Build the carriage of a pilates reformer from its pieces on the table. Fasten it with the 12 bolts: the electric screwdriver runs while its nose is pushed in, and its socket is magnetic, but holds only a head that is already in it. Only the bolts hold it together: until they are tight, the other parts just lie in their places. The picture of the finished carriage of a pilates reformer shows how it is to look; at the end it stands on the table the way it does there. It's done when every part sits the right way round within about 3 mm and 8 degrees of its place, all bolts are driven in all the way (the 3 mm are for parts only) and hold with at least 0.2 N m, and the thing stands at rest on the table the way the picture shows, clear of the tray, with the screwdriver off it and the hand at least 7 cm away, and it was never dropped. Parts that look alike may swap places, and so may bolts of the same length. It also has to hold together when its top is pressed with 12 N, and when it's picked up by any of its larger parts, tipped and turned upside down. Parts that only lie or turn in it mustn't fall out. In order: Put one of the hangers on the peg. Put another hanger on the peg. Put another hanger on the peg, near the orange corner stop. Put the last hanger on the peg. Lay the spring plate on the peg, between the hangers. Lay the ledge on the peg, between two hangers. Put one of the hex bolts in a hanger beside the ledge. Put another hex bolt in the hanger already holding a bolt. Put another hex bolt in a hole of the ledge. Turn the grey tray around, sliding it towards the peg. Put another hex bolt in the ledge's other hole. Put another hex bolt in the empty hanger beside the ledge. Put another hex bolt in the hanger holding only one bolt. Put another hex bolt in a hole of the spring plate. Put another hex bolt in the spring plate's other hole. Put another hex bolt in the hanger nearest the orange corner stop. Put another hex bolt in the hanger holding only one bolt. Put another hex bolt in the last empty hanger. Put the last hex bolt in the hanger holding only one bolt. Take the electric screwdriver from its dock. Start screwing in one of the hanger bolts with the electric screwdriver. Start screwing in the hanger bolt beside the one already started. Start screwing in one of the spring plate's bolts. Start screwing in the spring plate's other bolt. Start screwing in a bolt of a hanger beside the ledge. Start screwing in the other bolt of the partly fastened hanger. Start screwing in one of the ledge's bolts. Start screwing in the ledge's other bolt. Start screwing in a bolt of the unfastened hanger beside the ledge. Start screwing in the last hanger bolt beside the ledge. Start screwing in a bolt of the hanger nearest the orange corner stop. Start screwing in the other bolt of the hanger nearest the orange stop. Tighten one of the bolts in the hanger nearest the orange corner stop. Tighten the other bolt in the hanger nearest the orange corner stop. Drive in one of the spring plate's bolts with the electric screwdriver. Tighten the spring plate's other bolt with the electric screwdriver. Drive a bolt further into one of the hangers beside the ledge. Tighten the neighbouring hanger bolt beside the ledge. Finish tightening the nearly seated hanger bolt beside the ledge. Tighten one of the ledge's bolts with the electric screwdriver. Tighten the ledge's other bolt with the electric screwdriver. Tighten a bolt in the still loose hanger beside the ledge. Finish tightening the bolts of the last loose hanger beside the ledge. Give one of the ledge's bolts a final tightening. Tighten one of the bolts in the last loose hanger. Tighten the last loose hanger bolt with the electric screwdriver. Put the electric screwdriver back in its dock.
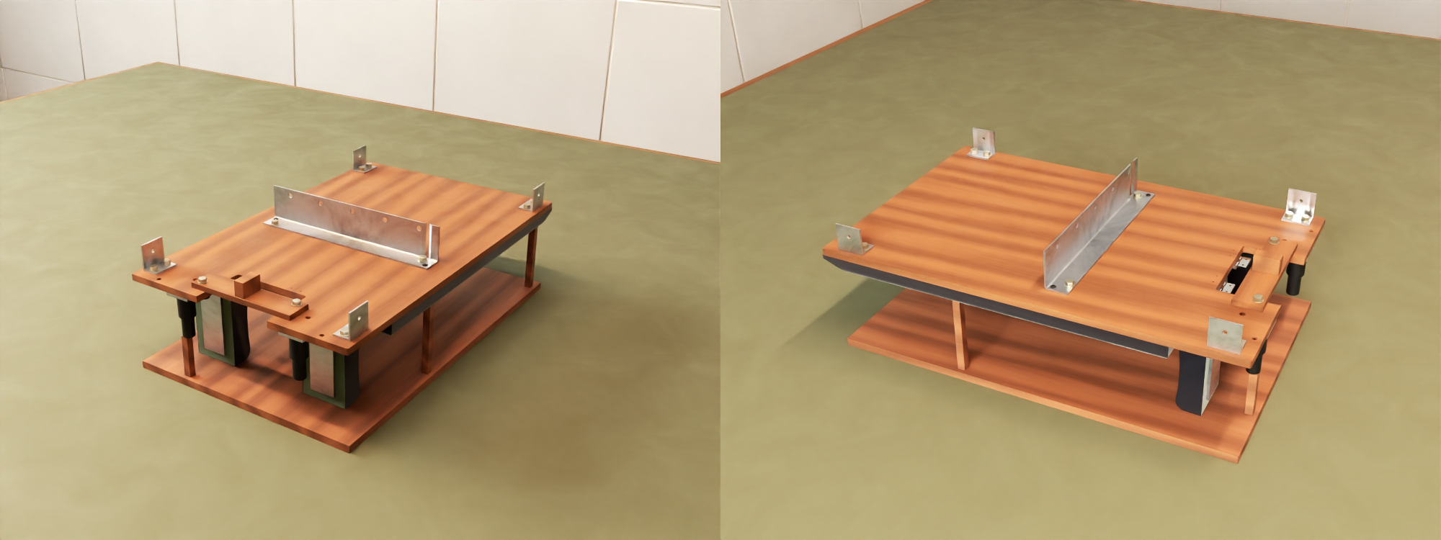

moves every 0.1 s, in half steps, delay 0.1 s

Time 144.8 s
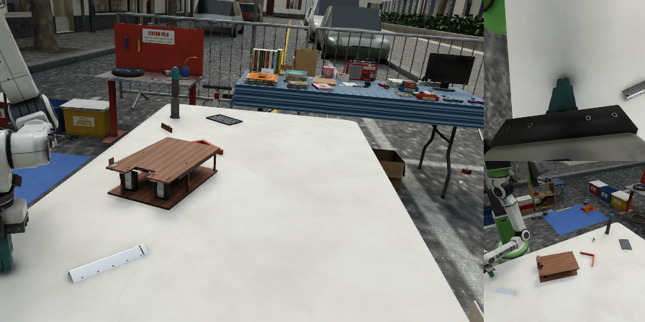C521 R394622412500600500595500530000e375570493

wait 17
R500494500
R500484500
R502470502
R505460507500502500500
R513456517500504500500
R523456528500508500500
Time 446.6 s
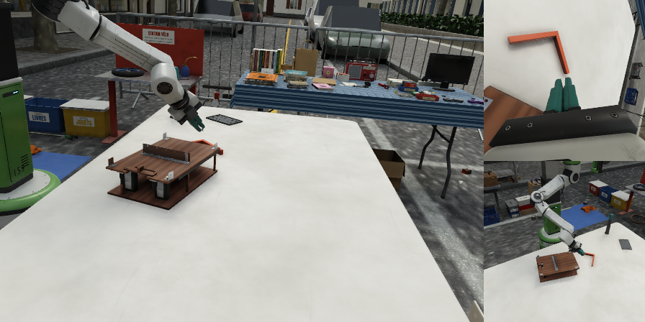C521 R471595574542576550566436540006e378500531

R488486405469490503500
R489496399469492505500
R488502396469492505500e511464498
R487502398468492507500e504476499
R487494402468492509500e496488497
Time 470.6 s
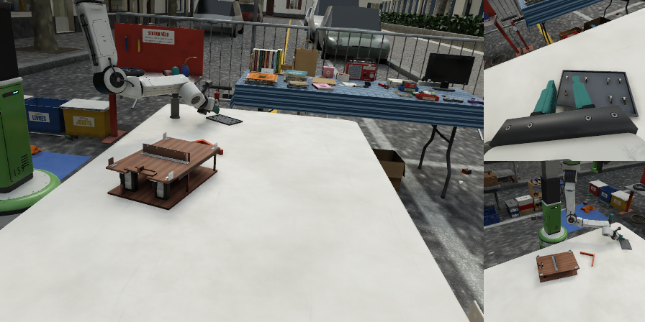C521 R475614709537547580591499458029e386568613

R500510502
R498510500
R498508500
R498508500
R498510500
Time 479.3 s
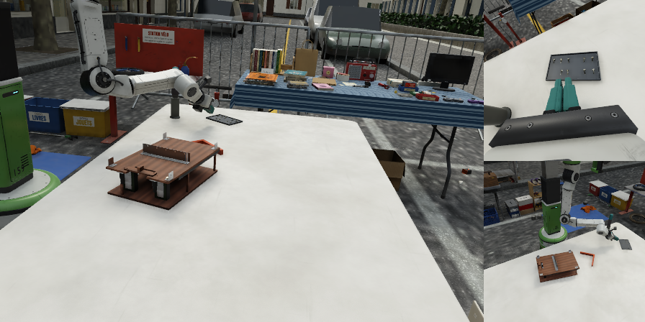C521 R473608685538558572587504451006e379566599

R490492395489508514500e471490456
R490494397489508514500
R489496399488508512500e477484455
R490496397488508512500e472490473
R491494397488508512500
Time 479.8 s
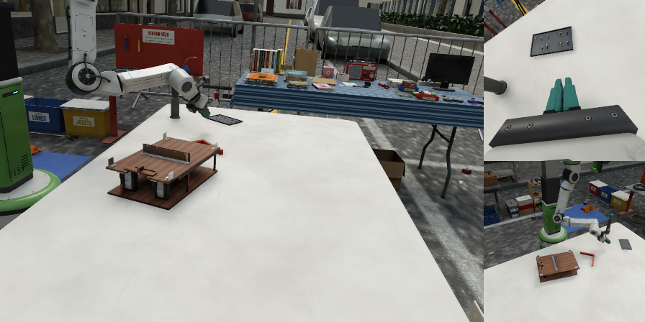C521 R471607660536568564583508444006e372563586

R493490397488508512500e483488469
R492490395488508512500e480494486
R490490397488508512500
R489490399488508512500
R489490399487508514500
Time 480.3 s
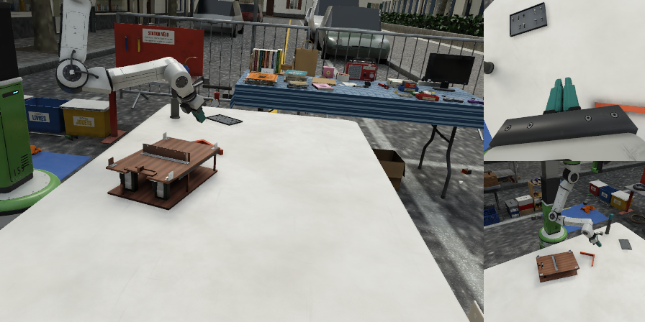C521 R468604632533578553577510437006e366560580

R491490399488508512500
R491490397488508512500
R492490395488510512500
R492490395488510512500
R492490395488508512500e501470458
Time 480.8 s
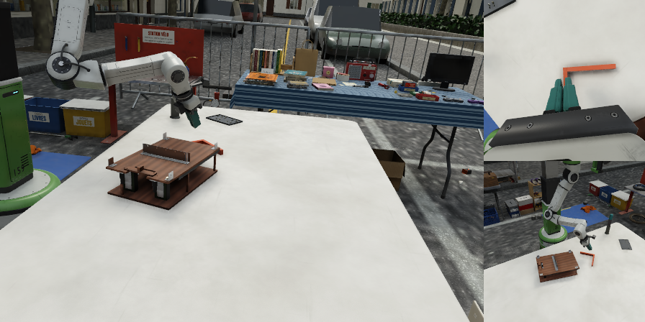C521 R465601601527588540570511429006e364554569

R491486397488508512500
R491482399490508512500e503466458
R488476403490508510500
R488470405488508510500e501462458
R488470407488508510500
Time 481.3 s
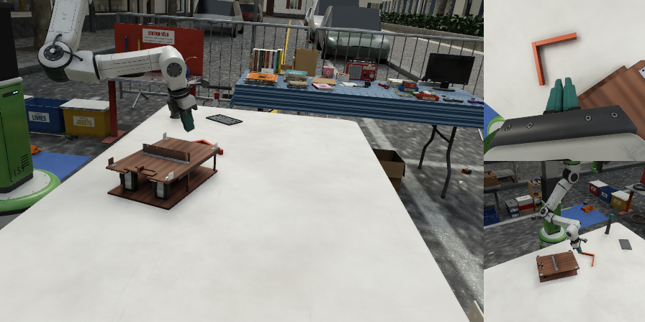C521 R462596574520594529563511423006e365546559

R490476407488508512500
R490486405488508512500e512462468
R490494405490508512500
R488496403488510510500e513466472
R488494403488510510500
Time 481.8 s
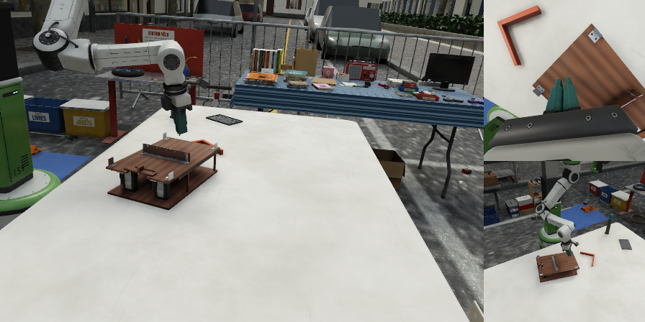C521 R459592551511598519556509418006e367536549

R490484403488508510500
R490474407488508510500e519456471
R490474407488508512500
R488486405490508510500
R490504407490508510500e529470485
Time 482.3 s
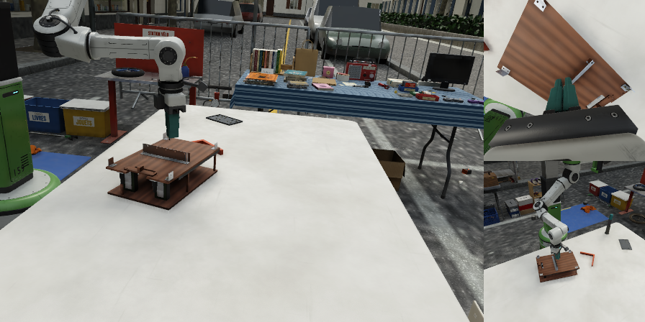C521 R456588525502600508548506413006e372525542

R490518405488508510500
R492518407486508510500
R489514411488508510500
R489504423490506508500e541474495
R492498444493504507500
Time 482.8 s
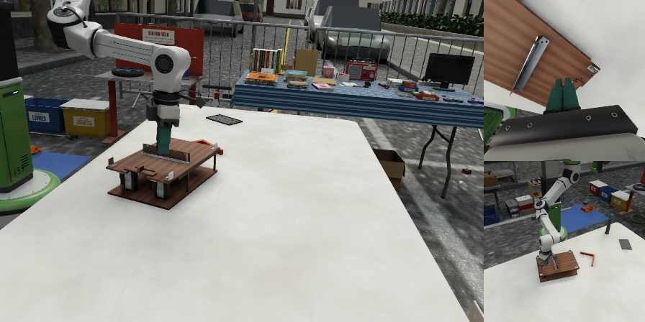C521 R453591499493600499541502409006e382519539

R494496466493502503500
hold
R498500498
R500500500
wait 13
R500500500
R500504500
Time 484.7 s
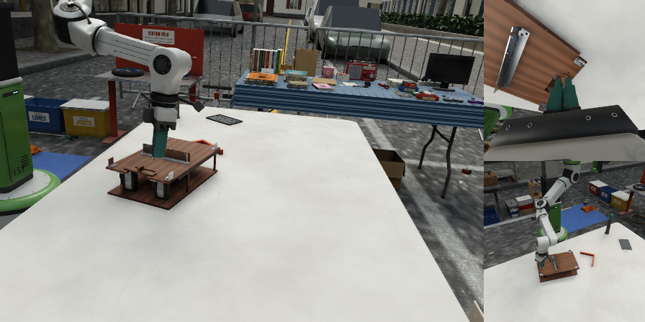C521 R452591491490599495539499408006e387516539

R500506500
R500508500
R502508500
R502508502
R500508502
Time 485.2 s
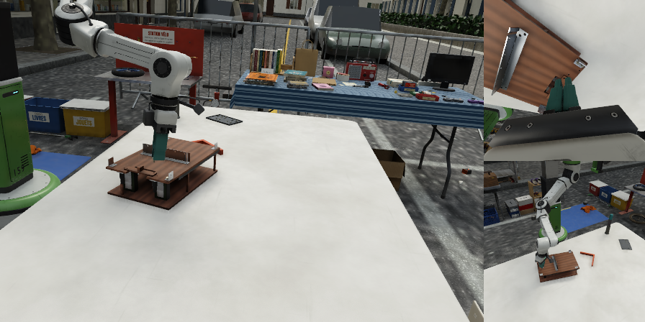C521 R452593491490599495539499408006e387517539

R500508502
R500508500
R500508500
R500508500
R500510500
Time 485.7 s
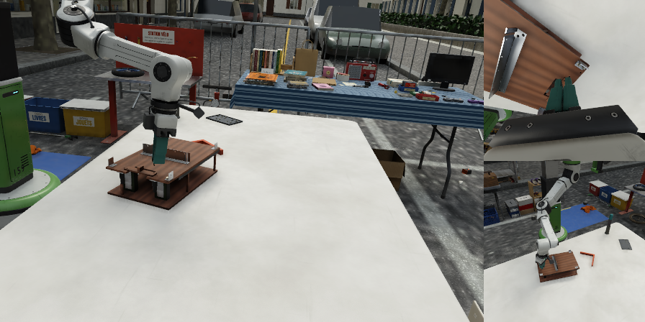C521 R452595491490599495539499408006e388518540

R500510500
R500510502
R500510502
R500510502
R500508500
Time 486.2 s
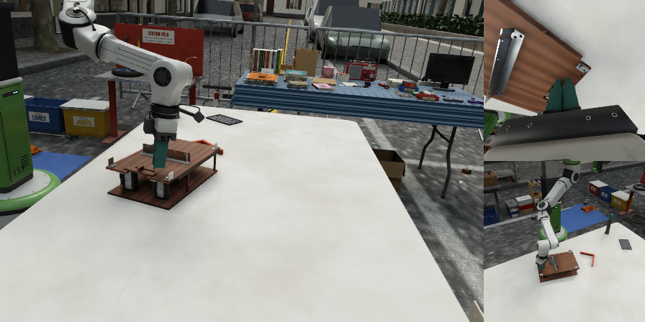C521 R452598492490599495539499408006e389519541

R500506500
R500504500
R500504500
hold
R500502500
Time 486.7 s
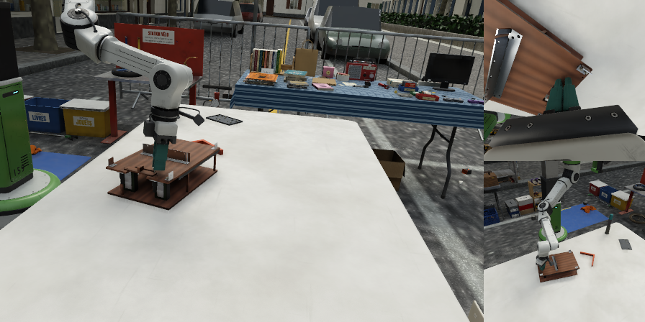C521 R452600492490599495539499408006e390520542

R500504500
R500506502
R502506502
R500500500
hold
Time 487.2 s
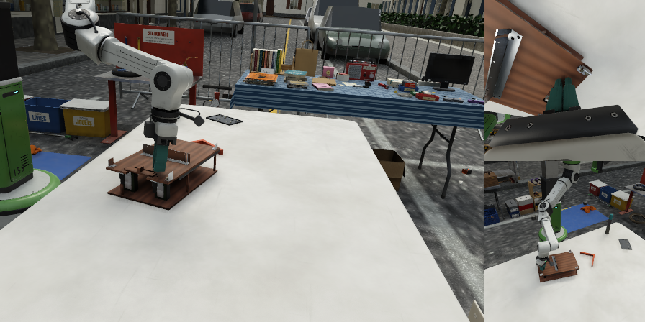C521 R452600492489599495539499408006e390520542

hold
hold
hold
hold
hold
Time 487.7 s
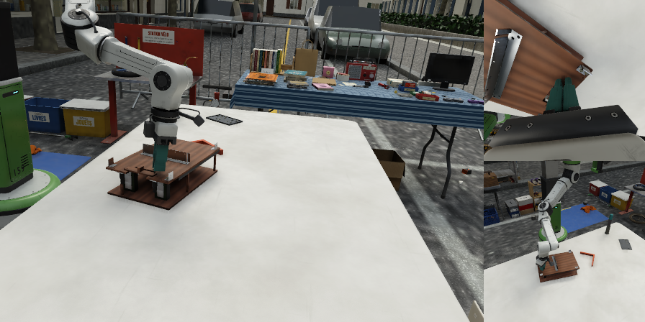C521 R452600492490599495539499408006e390520542

R500500500
hold
hold
R498500500
R496502499
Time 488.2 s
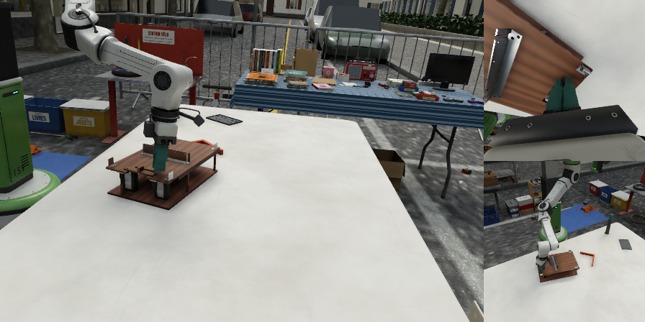C521 R452600492490599495539499408006e390520542

R496502497
R496502497
hold
hold
R500498500500500502500
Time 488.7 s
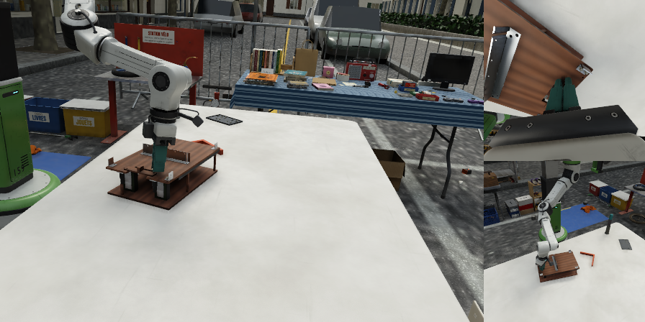C521 R452600491490599495540499408006e390520542

hold
hold
hold
hold
R500500500
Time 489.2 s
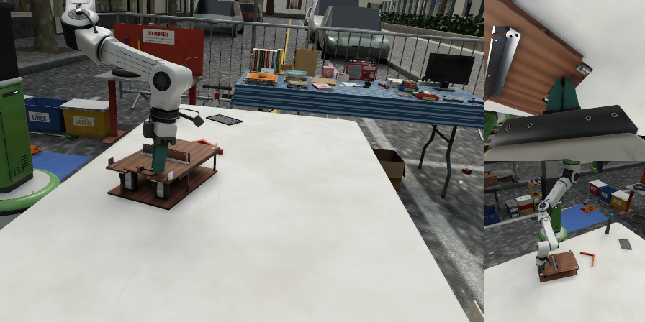C521 R452600491489599495540500408006e390520542

hold
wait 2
R500500500499500504500
R502500500496500510500
R502502500496500511500
R500502500496500511500
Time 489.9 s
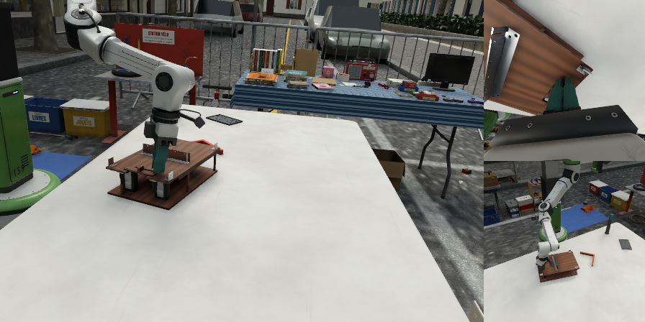C521 R452600491486599494539500408006e393520543

R500498500501500496500
hold
hold
hold
hold
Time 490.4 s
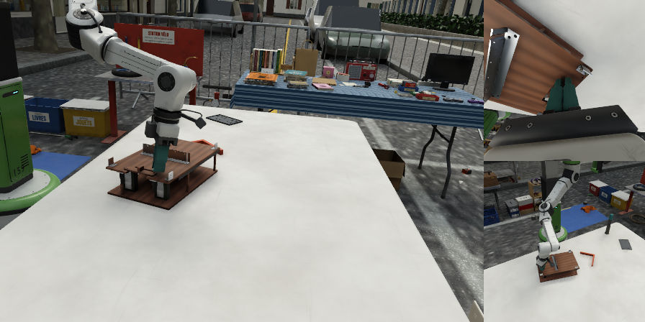C521 R452600491485599494539500408006e393520543

hold
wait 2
R500500500500500502500
R500500500497500506500
R500500500494500509500
R500502500496500510500
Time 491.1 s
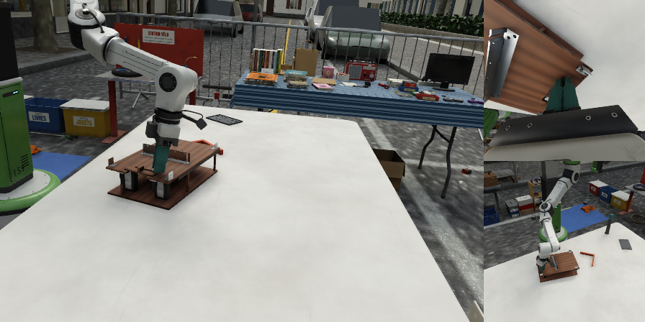C521 R452601491483598493539500408006e395520543

R500502500497500508500
hold
hold
R500500500
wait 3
R500500500
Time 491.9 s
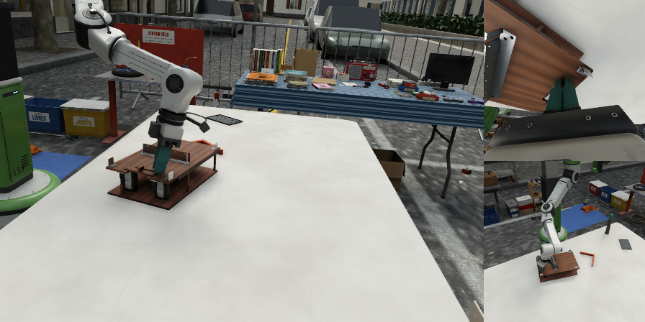C521 R452601491478597490539500408006e398519544

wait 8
R498500502500500500514
R498500502500500500506
hold
R500500500
hold
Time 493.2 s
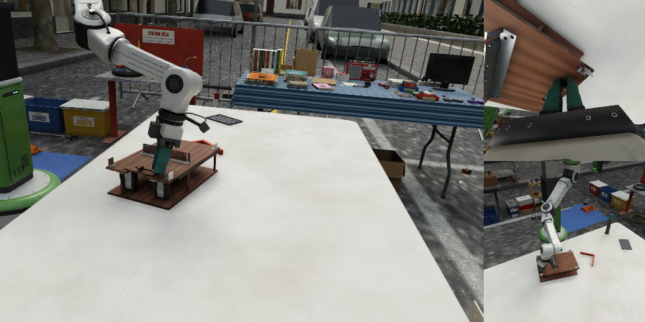C521 R452601491478597490539500408018e397520544

hold
R500496500
R500494500
R498488500500500500528
R498480502
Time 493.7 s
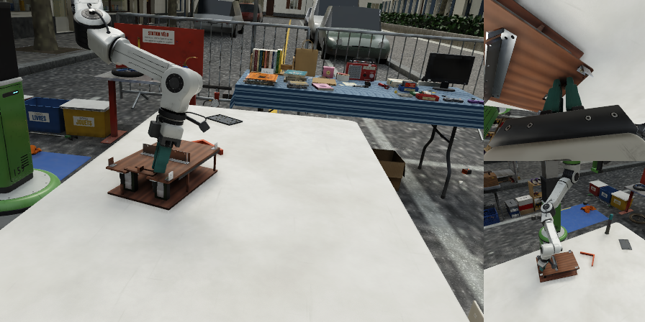C521 R452601491478597490539500408012e397519544

R500470502
R502464502
R502466500
R502474500e495484491
R502484500
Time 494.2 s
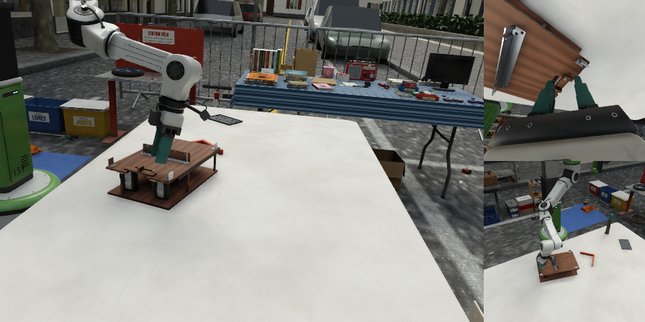C521 R452593492478597490539500408040e394517542

hold
hold
hold
R500498500
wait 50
R500496500
R500488500
R502476502500498500500
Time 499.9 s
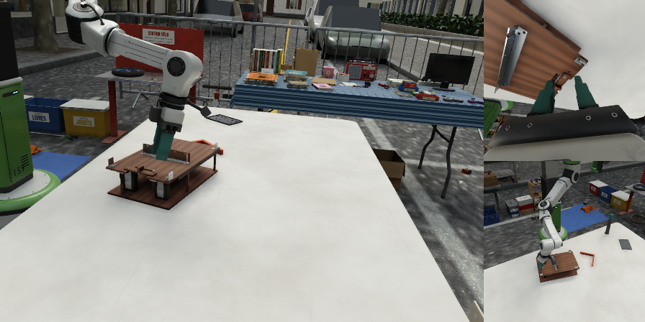C521 R453591492478597490539500408040e394516541

R504466511500496500500
R506466525502492500500
R508480548502486500500
R508494570504480501500e468512496
R509504587504476499500
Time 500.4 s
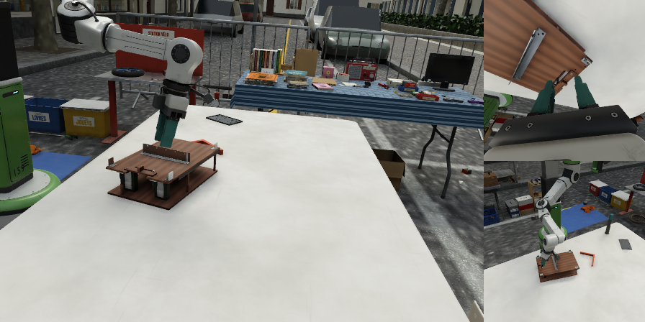C521 R454584500479597489547501412040e389515539

R508510593504474499500e475520504
R512516593504472501500
R512518593504472501500
R512518595506474501500e494524509
R514514596506474499500
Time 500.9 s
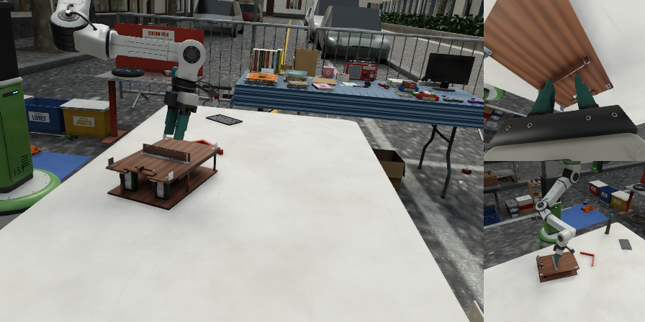C521 R457588525482598488568503426040e383521541

R516514596506472499500e508516512
R516514594504472501500
R514514592504472501500
R512514595504472499500e516518513
R510514595504472499500
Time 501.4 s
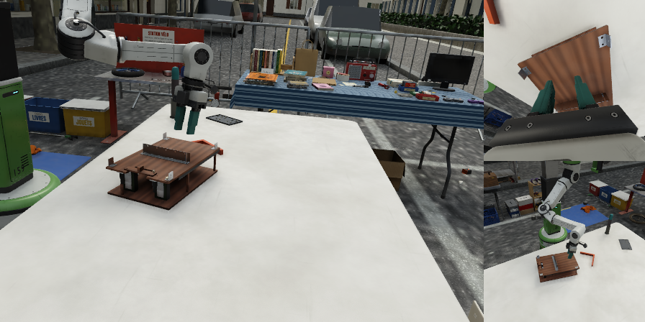C521 R462592550486598488584506447040e385526545

R510514593504472501500
R512514595504472501500e527512519
R514514596506472499500
R514514594506474499500e533512522
R514512596504474499500
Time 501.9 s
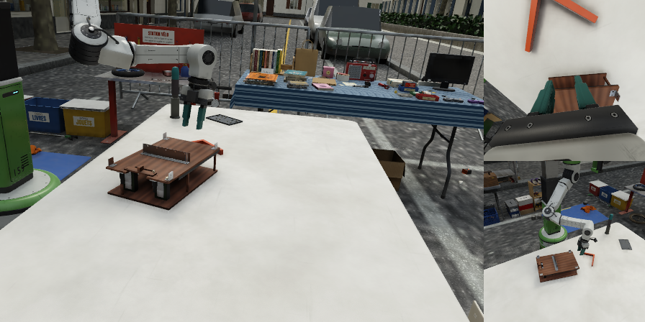C521 R465595576489599488595507471040e392530549

R513512600504472499500e542512528
R513512600504472499500
R513512598504472499500
R513514600504472501500e548510537
R513516600504472501500
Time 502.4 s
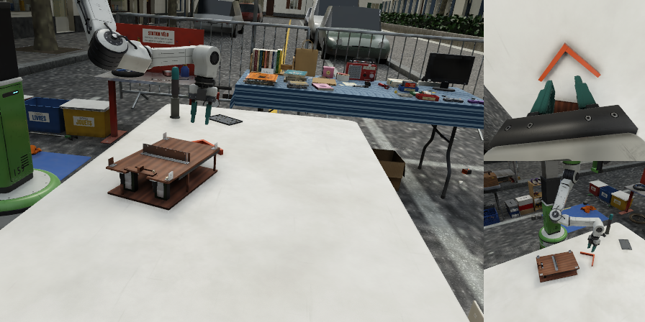C521 R469599603493599490600507497040e403534557

R513514598504472499500e549508543
R514512596504472499500
R516512596504472499500e550504549
R515512598504474499500
R513512598504474499500e547502557
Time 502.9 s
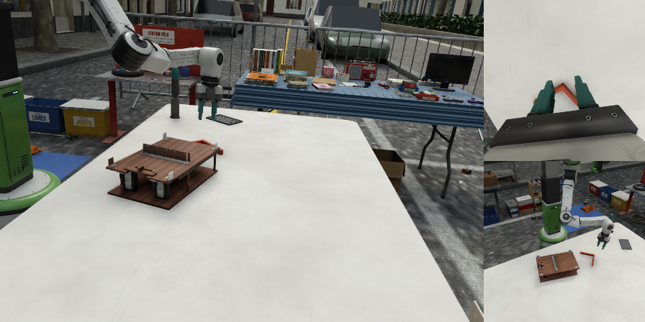C521 R473603629496600491597506523040e417536570

R512514597506472499500
R512514593506472499500
R512514593504472499500e542496562
R514514594504472499500
R516514596504472499500e540492572
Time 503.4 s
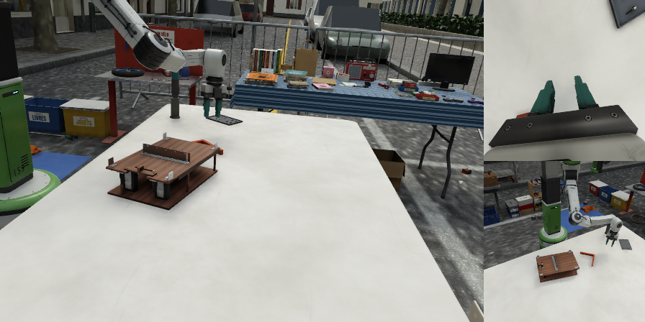C521 R477607655498600494588504548040e429536586

R513514600504472499500
R513512600504472499500e533488579
R512510595506474499500
R511510589506474499500
R511510577504478499500e517486568
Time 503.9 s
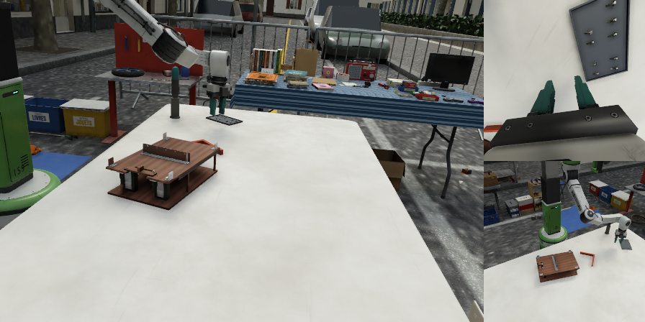C521 R481611682499600498573502569040e439534608

R508508556502484498500
R506504536502490498500
R503502517502494498500
hold
hold
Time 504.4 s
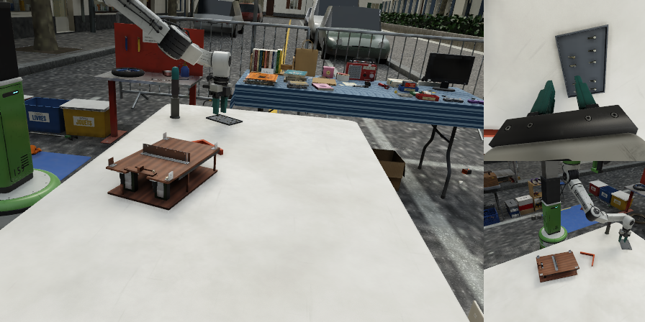C521 R483612693500600500564500577040e442532621

R498498500
hold
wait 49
R500500500500500500476
R502506500
R502514500
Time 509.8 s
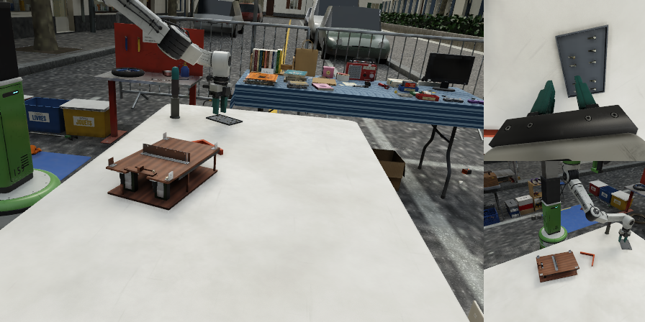C521 R482612693500600500564500577040e442532620

R500524498
R500530498
R500528498
R502520498
R502514498
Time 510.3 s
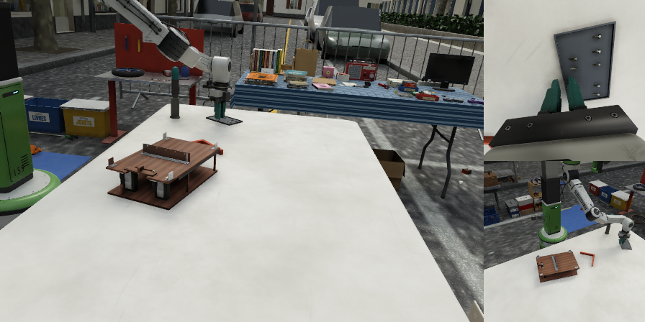C521 R483619693500600500564500577016e440534623

R500508500
R498504500
hold
R500500500
hold
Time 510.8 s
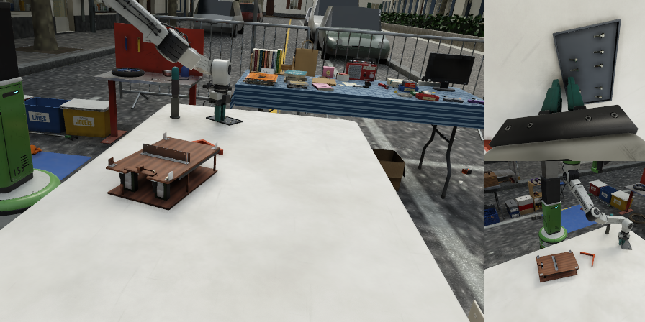C521 R483621692500600500564500577016e440535623

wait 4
R498500500
R498502500e504494501
R500504500
R502504500
R500504500
R500504500
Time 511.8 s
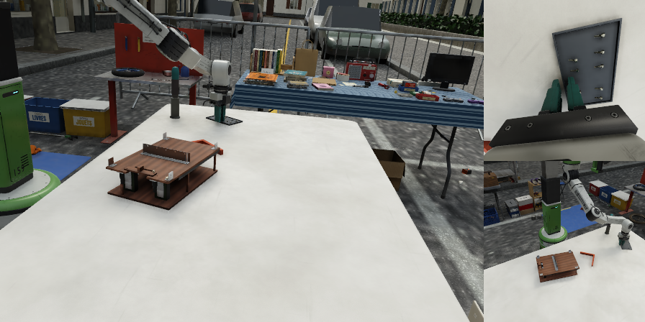C521 R483622692500600500564500577016e440534624

R500504500
R500504500
R500504500
R500500500
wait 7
R498500500500500500484
hold
